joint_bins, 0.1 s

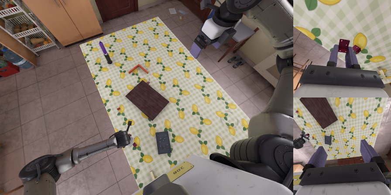R joints 80 73 -53 122 102 -114 50, 385 -380 535, 0 0 -100, 0 -100 0, 94. L joints 50 30 -110 114 39 -73 46, 266 91 59, 0 0 -100, -79 -61 0, 23. Torso joints 477. Base. Camera 209 -27 840, 32 -17 -93, -48 -88 0

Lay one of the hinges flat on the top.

128 128 128 128 128 128 128 255 130 127 126 128 129 129 130 0 130 128 128 128
